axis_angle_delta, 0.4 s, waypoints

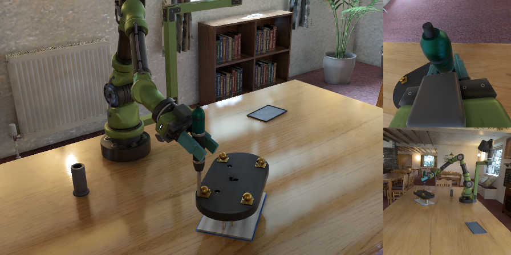R 528 -54 237, 86 23 -46, 26 -97 0, 35. Camera 1268 -612 718, -74 52 -42, 58 81 -2

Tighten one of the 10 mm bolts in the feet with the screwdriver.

position: 0.0 0.0 -0.3; rotation: 0.86 0.46 -0.24 0.2; gripper: 0.0
